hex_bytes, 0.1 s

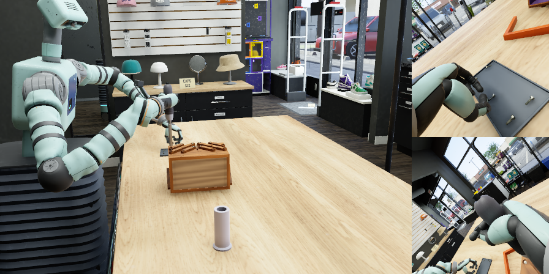R -141 219 1322, -24 -3 97, 97 2 24, 0, tips 11 47 97, 17 25 96, 5 35 64. L -158 516 1733, 1 96 -29, -99 4 11, 0, tips 14 -30 90, 15 -49 92, 6 -36 62. Base. Camera 543, -1 27 96, 100 3 0

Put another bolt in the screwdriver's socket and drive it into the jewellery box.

800800800800800800FFF8008008008008008008008008007F080581B7E782E7DDFFF800800800800800800800800800800800800
